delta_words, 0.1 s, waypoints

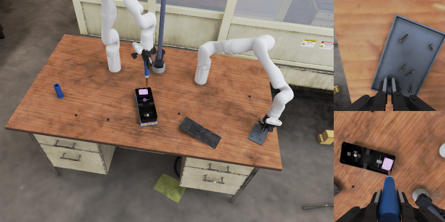R -64 1102 1224, 0 100 1, -45 -1 89, 30. L 712 1362 954, 0 100 0, -98 0 22, 6. Camera 2151, 4 79 62, 100 -5 0

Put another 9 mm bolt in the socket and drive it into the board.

R right 1 up 1 tipnear 1 close 10 L left 1 down 2 ccw 1 close 3
